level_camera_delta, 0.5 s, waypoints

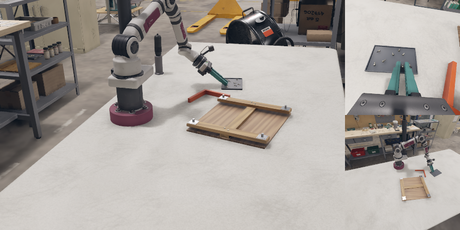R 223 639 1762, 76 64 -13, -17 0 -98, 11. Camera 1419, -1 41 91, 100 4 0

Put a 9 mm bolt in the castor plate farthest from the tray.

R501504500501501500500
